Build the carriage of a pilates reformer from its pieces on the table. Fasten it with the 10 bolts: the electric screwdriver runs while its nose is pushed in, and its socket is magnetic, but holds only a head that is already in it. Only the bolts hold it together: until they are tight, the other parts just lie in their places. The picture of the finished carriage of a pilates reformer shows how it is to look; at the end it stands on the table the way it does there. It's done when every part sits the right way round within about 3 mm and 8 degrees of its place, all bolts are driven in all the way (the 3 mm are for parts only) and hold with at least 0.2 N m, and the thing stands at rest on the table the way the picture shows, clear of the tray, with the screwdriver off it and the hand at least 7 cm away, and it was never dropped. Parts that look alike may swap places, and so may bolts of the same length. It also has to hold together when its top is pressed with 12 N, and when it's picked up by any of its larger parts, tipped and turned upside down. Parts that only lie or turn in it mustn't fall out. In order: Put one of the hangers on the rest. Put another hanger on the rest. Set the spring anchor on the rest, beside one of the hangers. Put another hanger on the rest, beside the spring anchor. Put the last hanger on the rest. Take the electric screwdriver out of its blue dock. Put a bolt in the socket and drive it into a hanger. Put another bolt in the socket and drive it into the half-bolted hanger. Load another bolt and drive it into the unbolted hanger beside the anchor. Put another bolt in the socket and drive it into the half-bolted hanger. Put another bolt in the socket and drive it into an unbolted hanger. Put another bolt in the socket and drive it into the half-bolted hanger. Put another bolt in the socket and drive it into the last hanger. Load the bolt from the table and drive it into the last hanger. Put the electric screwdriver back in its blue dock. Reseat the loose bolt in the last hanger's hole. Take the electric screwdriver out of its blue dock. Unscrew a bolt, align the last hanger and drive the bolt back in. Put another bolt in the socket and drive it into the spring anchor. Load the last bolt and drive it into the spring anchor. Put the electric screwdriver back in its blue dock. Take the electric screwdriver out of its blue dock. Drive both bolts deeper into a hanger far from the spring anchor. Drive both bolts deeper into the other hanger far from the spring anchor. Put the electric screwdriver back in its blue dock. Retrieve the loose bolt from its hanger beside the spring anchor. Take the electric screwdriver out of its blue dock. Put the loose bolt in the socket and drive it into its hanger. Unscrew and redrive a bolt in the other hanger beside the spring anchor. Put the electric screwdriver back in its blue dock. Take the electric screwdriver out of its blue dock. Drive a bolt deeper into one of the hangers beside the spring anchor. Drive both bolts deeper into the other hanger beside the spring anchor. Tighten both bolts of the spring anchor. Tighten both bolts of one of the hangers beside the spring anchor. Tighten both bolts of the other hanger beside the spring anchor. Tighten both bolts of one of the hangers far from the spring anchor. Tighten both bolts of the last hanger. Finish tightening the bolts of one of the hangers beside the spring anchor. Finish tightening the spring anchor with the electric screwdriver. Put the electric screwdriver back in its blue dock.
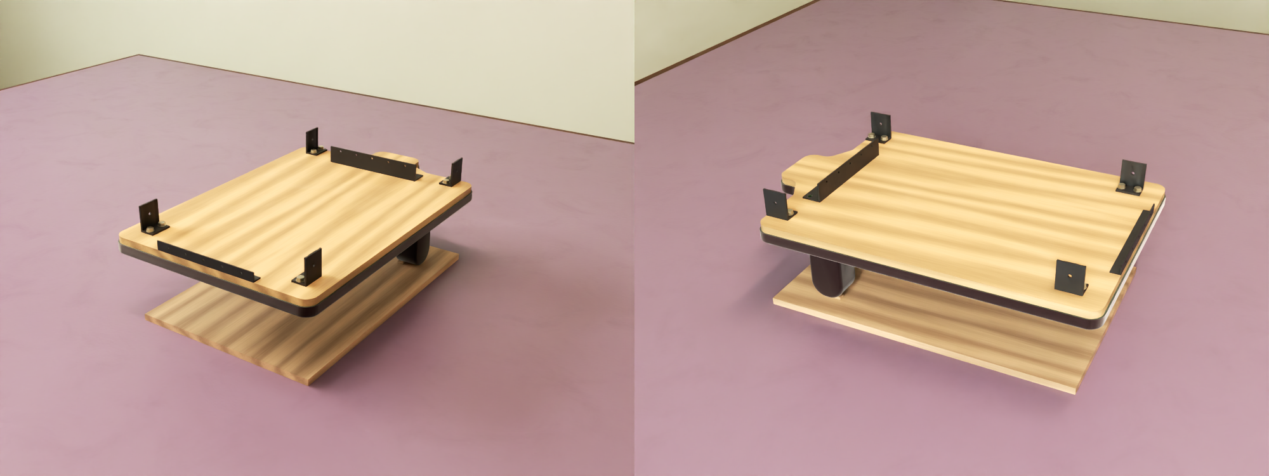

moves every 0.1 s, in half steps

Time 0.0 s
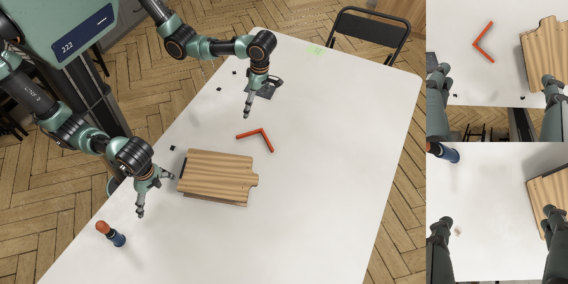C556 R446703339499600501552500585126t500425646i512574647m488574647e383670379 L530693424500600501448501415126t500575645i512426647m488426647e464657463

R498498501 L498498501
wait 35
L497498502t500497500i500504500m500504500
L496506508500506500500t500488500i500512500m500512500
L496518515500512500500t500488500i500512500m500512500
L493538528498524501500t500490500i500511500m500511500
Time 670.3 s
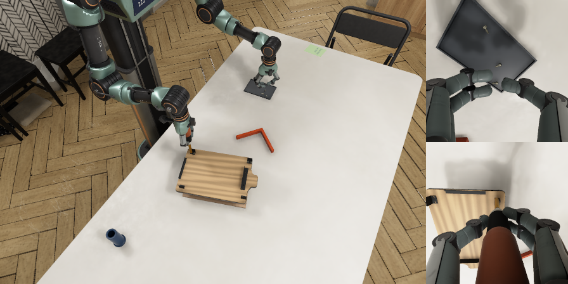C556 R465723405502600506512494599019t500482645i512516646m488518646e395680438 L554760509499600500598501517011t500514630i512487631m488486630e488676545

R499498498
R499498498
R498496497
R499496496
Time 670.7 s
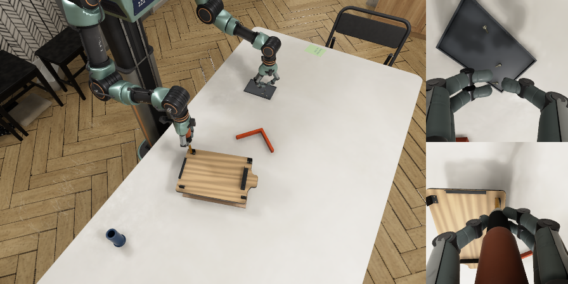C556 R465723404502600506512494599019t500482645i512516646m488518646e395680437 L554760509499600500598501517011t500514630i512487631m488486630e488676545

hold
R500496500499500498500
R498498501
R498498504
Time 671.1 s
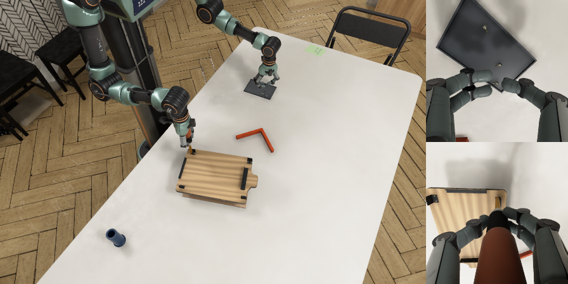C556 R465723404502600506512494599019t500482645i512516646m488518646e394680437 L554760509499600500598501517011t500514630i512487631m488486630e488676545

hold
R498498504
R498498504
hold
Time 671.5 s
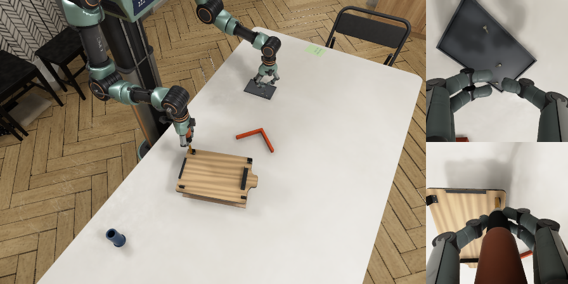C556 R465723404502600506512494599019t500482645i512516646m488518646e394680438 L554760509499600500598501517011t500514630i512487631m488486630e488676545

hold
hold
hold
hold
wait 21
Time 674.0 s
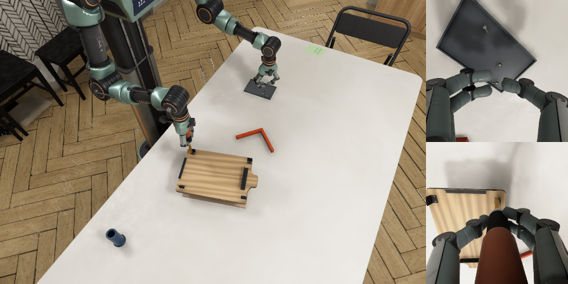C556 R465723404502600506512494599019t500482645i512516646m488518646e394680438 L554760509499600500598501517011t500514630i512487631m488486630e488676545

hold
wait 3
R500500503
R498506501
R498508501
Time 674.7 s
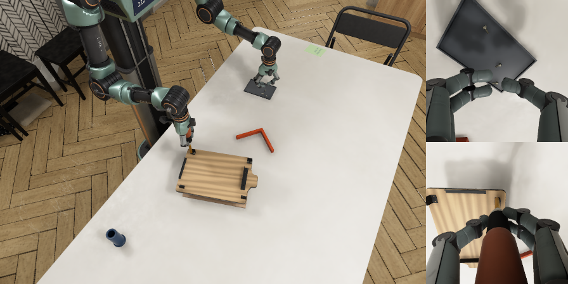C556 R465724404502600505512494599018t500482645i512516646m488518646e394680438 L554760509499600500598501517011t500514630i512487631m488486630e488676545

R497510502
R498510501
hold
R497508502
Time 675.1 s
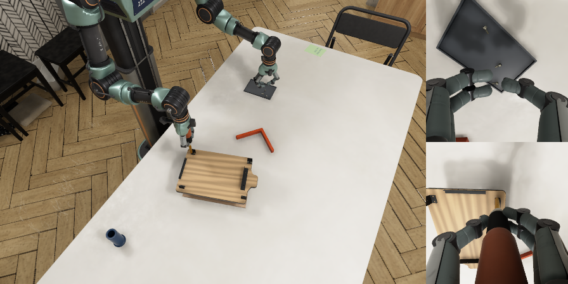C556 R465724404502600505512494599018t500482645i512516645m488518646e395680438 L554760509499600500598501517011t500514630i512487631m488486630e488676545

R497508502
hold
R497508502
hold
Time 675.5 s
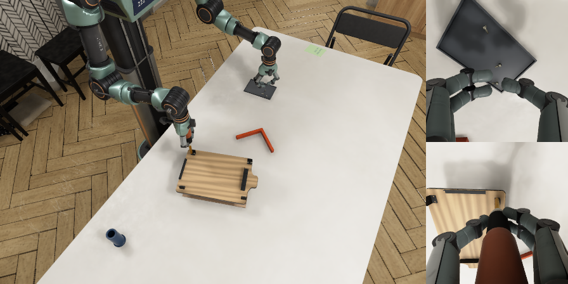C556 R465725404502600505512495599018t500482645i512516645m488518646e394680438 L554760509499600500598501517011t500514630i512487631m488486630e488676545

R497508502
R497504502
R497498502
R497492502
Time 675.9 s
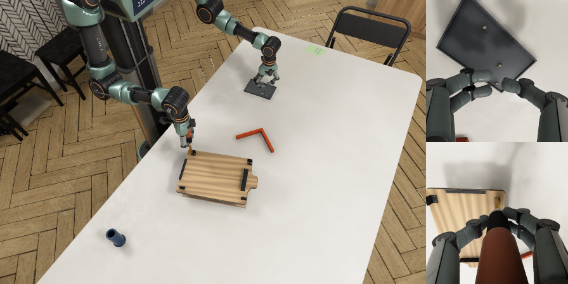C556 R465724404503600505512495599018t500482645i512516645m488518646e394680438 L554760509499600500598501517011t500514630i512487631m488486630e488676545

R497492502
R497492502
hold
hold
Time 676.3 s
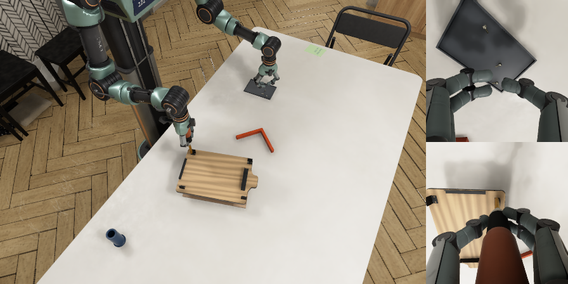C556 R465724404502600506512494599018t500482645i512516646m488518646e394680438 L554760509499600500598501517011t500514630i512487631m488486630e488676545

hold
R498500501
R498506501
R497510502
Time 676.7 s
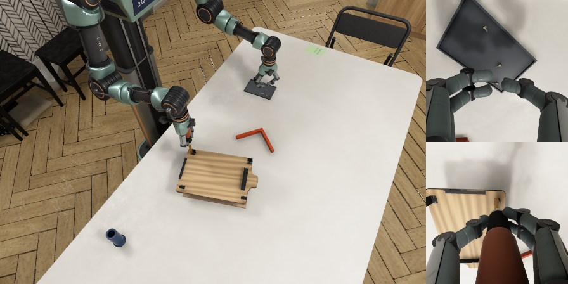C556 R465724404503600505512494599018t500482645i512516645m488518646e394680438 L554760509499600500598501518011t500514630i512487631m488486630e488676545

R497512502
R498510501
hold
R498508501
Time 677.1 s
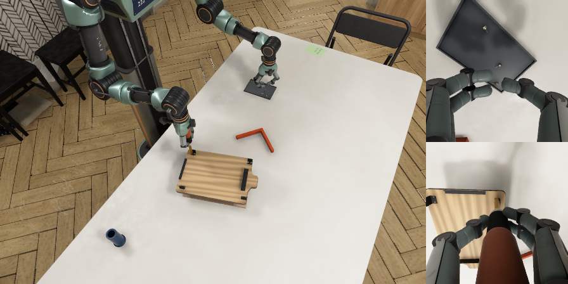C556 R465725404503600505512494599018t500482645i512516645m488518646e394680438 L554760509499600500598501517011t500514630i512487631m488486630e488676545

hold
R498508501
hold
R497508502
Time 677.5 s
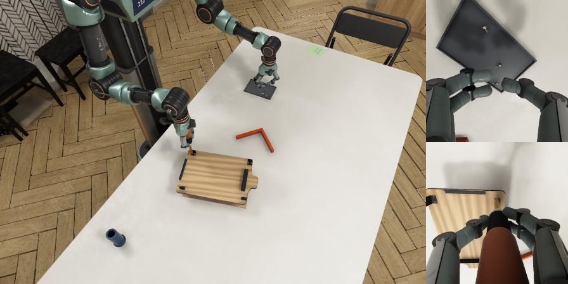C556 R465725404502600505512494599018t500482645i512516645m488518646e394680438 L554760509499600500598501517011t500514630i512487631m488486630e488676545

R498508504
R498504504
R497496502
R497492502
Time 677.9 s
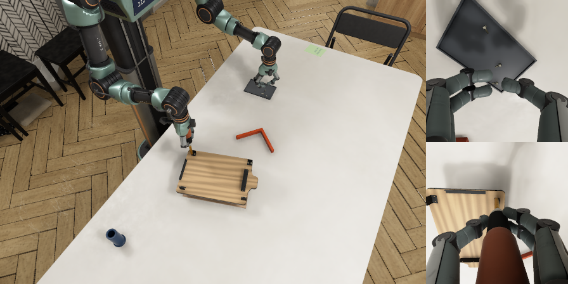C556 R465725404502600505512494599018t500482645i512516646m488518646e394680438 L554760509499600500598501517011t500514630i512487631m488486630e488676545

R497490502
R498490504
hold
hold
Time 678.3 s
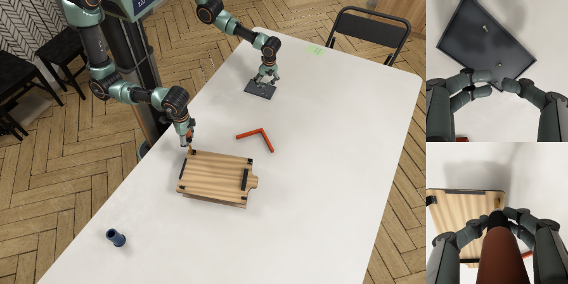C556 R465724404502600506512494599018t500482645i512516646m488518646e394680438 L554760509499600500598501517011t500514630i512487631m488486630e488676545

R498496501
R498496501
hold
hold
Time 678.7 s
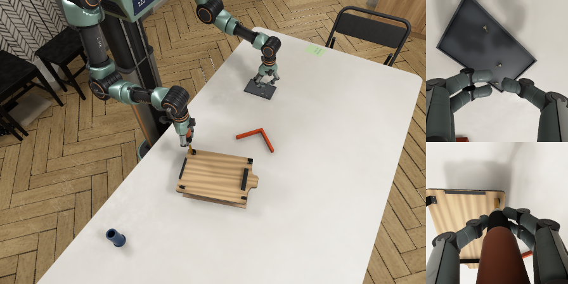C556 R465724404502600506512494599018t500482645i512516646m488518646e394680438 L554760509499600500598501517011t500514630i512487631m488486630e488676545

hold
hold
hold
hold
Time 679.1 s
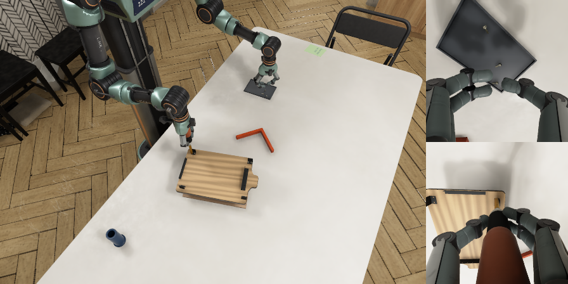C556 R465724404502600506512494599018t500482645i512516646m488518646e394680438 L554760509499600500598501517011t500514630i512487631m488486630e488676545

hold
hold
hold
hold
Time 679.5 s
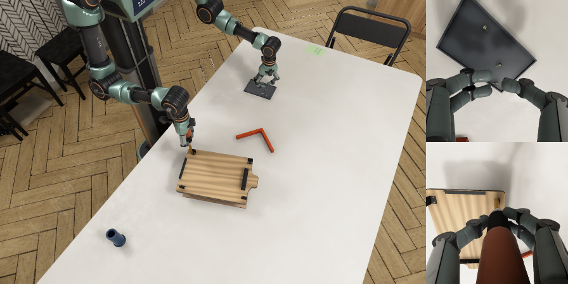C556 R465724404502600506512494599018t500482645i512516646m488518646e394680438 L554760509499600500598501518011t500514630i512487631m488486630e488676545

hold
hold
hold
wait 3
R498496501
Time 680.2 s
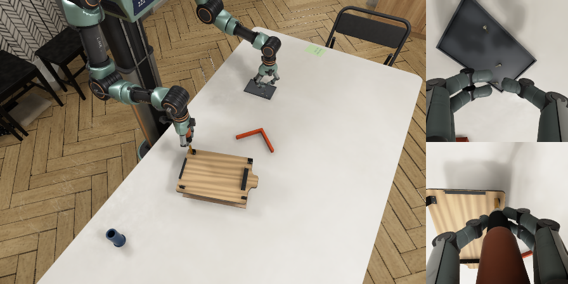C556 R465724404502600506512494599018t500482645i512516646m488518646e394680438 L554760509499600500598501517011t500514630i512487631m488486630e488676545

hold
R497494502
R497492502
R498490501
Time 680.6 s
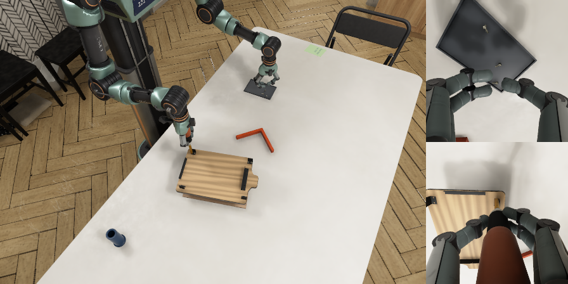C556 R465723405502600506512494599018t500482645i512516646m488518646e394680438 L554760509499600500598501517011t500514630i512487631m488486630e488676545

hold
R498490501
R498490501
R498490501
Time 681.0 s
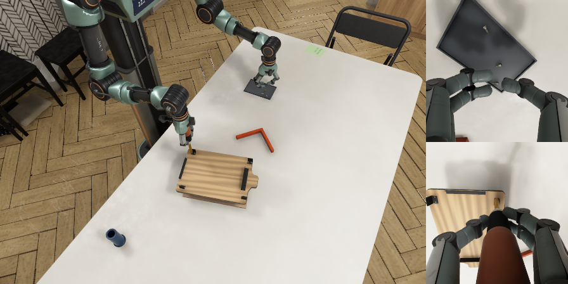C556 R465722405502600506512494599018t500482645i512516646m488518646e394680438 L554760509499600500598501517011t500514630i512487631m488486630e488676545

R498492501
R498492501
R498490501
R498490501
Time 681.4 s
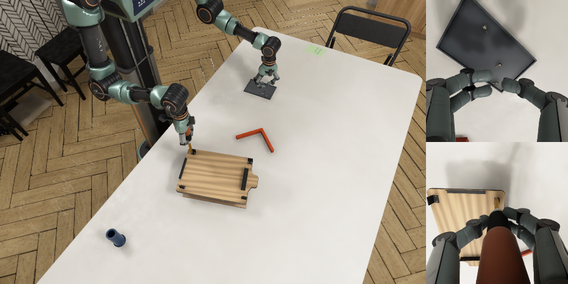C556 R465721404502600506512494599018t500482645i512516646m488518646e394680437 L554760509499600500598501517011t500514630i512487631m488486630e488676545

hold
hold
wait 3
R498490501
R497480502
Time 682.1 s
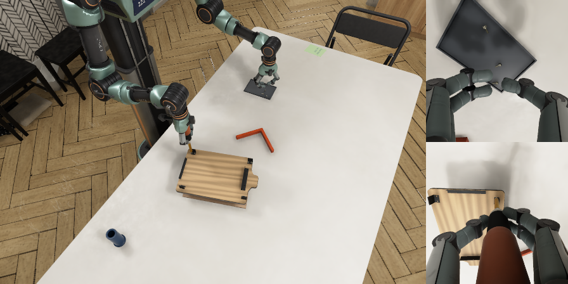C556 R465720404502600506512494599018t500482645i512516646m488518646e394680437 L554760509499600500598501517011t500514630i512487631m488486630e488676545

R497470502
R497468502
R498476501
R498486501
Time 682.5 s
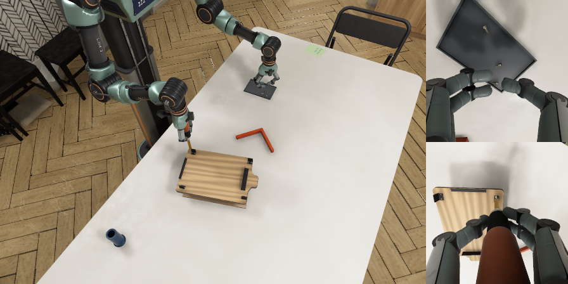C556 R465715404502600506512494599018t500482645i512516646m488518646e395679436 L554760509499600500598501517011t500514630i512487631m488486630e488676545

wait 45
Rm500472486
hold
hold
hold
hold
hold
hold
hold
hold
hold
hold
hold
hold
hold
hold
hold
L498500501500502500500
L497510502500508500500
L497522502500514500500
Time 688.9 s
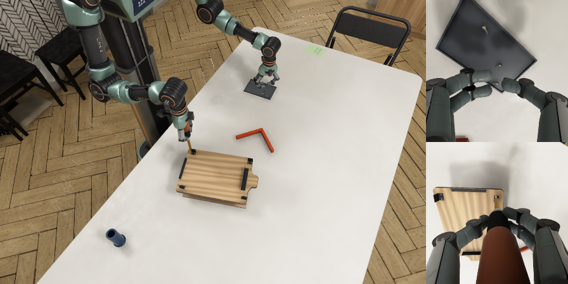C556 R465715404502600506512494599018t500482645i512516646m488518646e395679435 L554761509499600500599501515011t500514630i512487631m488486630e488676545

L497534500499520498500
L499540498499520498500
L499536498500514500500
L500528500
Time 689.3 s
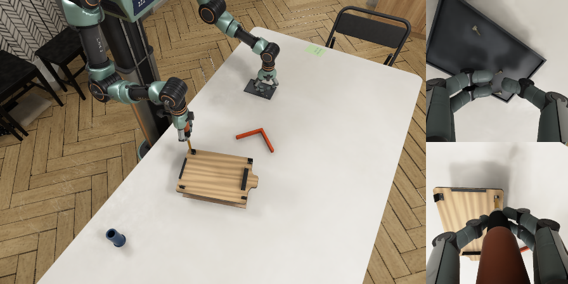C556 R465715404502600506512494599018t500482645i512516646m488518646e395679435 L554769509499600500600501503011t500514630i512487631m488486630e491675542

L498518501
L498512501
L498508501m500499502
L498508504
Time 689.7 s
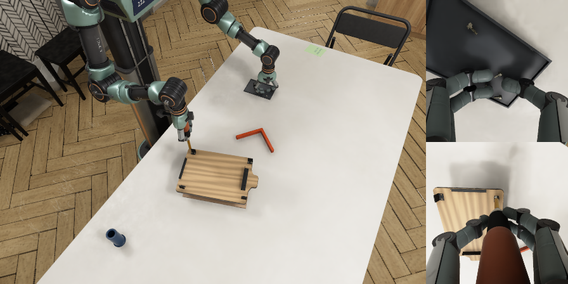C556 R464715404502600506512494599018t500482645i512516646m488518646e395679435 L554772509499600500600501502010t500514630i512487631m488489628e494673541

Lm500497504
Lt500495500i500505500m500501504
L498506504502500499500
Lt500495500i500505500m500501504
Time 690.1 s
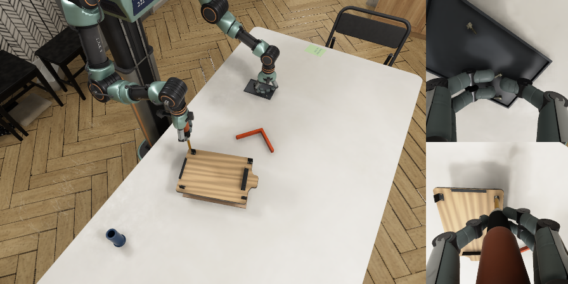C556 R465715404502600506512494599018t500482645i512516646m488518646e395679435 L554772509499600500600501502003t500511630i512490631m488492627e494673541

Lt500496500i500505500m500501504
R500496503 Lt500496500i500505500m500501504
Lt500496500
Lt500499500i500501500m500498504
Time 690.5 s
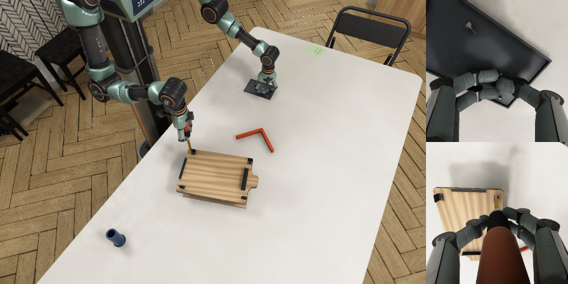C556 R465715405502600506512494599018t500482645i512516646m488518646e395679435 L554772508500600500600500502000t500507630i512494631m488497626e494673541

Lt500499498i500502498m500496503
Lt500497497i500504497m500497503
Lt500495496i500505497m500498502
hold
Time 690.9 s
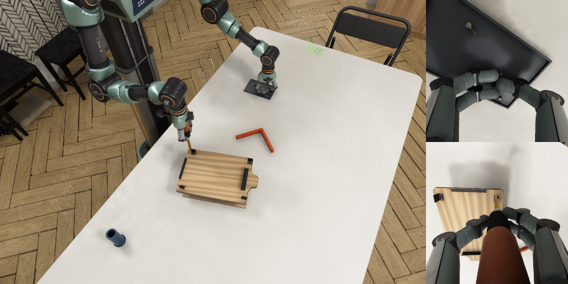C556 R465715405502600506512494599018t500482645i512516646m488518646e395679435 L554772509500600500600500502000t500507629i512494631m488496626e494674541

Lm500499503
hold
L495500504
L495496504m500500503
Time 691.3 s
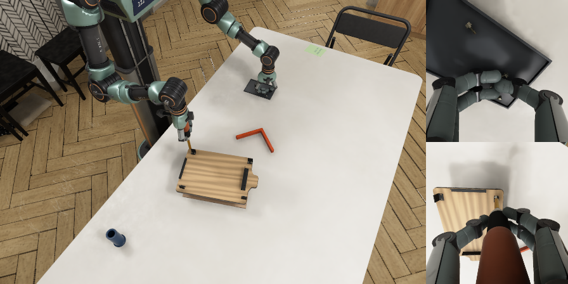C556 R465715405502600506512494599018t500482645i512516646m488518646e395679435 L554772509500600500600500502000t500505628i512497629m488496626e493674541

L497490502i500502499
L498484504
L497474502i500503499
L497468502t500497499m500501500
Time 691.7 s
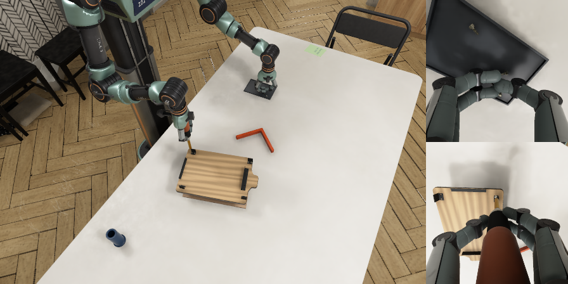C556 R465715405502600506512494599018t500482645i512516646m488518646e395679435 L554769509499600500600501502000t500505628i512497629m488496628e491675542

L500466503
L501470502
L500482503t500496498
L500492500
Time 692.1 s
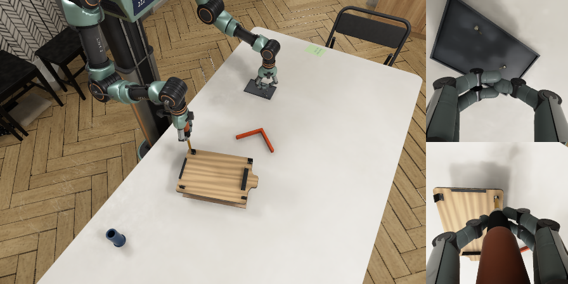C556 R465715405502600506512494599018t500482645i512516646m488518646e395679435 L554764509500600500600500503000t500504628i512497630m488496628e489676544

Lm500502500
hold
Lt500497498
Lt500498499i500502499m500501500
Lt500502500i500498500m500497501
Lt500508500i500492500m500493501
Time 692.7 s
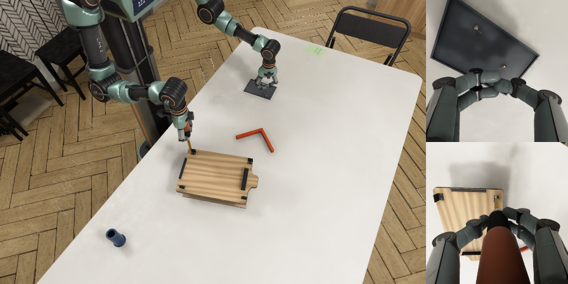C556 R465715405502600506512494599018t500482645i512516646m488518646e395679435 L554764509499600500600501503000t500505629i512496630m488495629e489676544

Lt500510501i500490500m500491501
Lt500508501
Lm500496501
hold
hold
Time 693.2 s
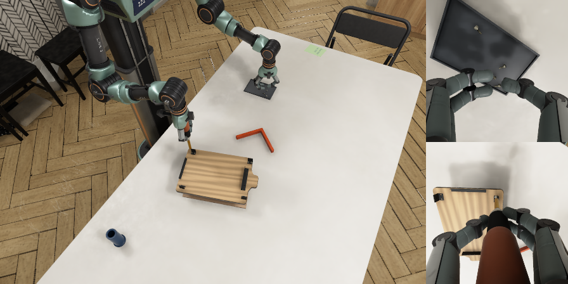C556 R465715405502600506512494599018t500482645i512516646m488518646e395679435 L554764509499600500600501503011t500515630i512487630m488487631e489676544

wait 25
L498498501500498500500
L498498501500490500500
L498498501500476500500
L498496501499454498500
